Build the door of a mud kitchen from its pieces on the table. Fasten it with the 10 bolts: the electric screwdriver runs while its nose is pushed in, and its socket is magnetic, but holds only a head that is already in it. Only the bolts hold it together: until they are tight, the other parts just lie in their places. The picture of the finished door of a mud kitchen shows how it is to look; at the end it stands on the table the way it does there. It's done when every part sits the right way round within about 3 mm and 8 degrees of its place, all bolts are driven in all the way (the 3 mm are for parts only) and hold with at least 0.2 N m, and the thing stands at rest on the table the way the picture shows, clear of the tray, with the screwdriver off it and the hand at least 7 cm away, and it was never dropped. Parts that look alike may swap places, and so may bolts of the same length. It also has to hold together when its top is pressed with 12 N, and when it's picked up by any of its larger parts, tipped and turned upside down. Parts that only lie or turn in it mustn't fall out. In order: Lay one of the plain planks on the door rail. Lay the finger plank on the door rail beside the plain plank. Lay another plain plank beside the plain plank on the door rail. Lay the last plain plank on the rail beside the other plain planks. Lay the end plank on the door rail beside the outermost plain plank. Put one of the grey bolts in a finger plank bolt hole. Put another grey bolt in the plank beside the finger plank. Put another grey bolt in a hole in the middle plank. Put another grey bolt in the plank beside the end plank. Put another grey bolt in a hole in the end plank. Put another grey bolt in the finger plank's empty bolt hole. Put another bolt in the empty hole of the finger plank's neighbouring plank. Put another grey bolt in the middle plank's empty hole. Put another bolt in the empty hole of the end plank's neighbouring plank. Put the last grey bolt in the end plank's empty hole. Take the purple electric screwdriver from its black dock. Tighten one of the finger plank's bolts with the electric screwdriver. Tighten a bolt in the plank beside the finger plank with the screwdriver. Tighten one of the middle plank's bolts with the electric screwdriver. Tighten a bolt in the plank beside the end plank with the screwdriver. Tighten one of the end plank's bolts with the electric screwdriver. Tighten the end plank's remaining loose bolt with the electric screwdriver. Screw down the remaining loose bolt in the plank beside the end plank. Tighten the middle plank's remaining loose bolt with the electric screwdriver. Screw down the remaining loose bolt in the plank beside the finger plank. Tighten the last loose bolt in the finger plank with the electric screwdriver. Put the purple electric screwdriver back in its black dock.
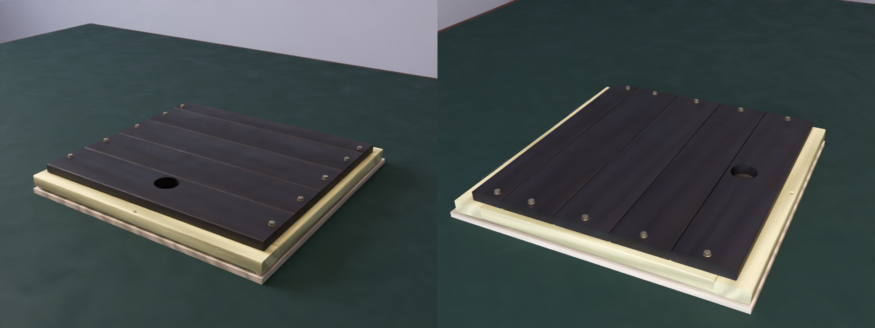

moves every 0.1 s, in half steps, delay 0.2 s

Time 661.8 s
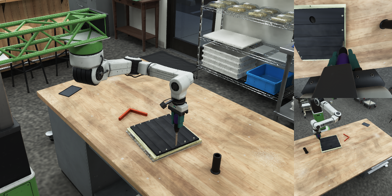C530 R535727581500600500564500423035e476670639

R496502500
R497502497
R499502496
R501502497
R503502497
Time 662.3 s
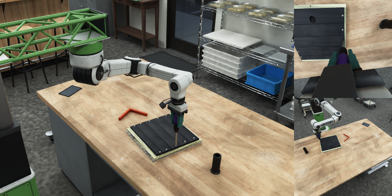C530 R534727581500600500564500423035e475670639

R504502499
R504502500
hold
R499500503
R497498503499502498500
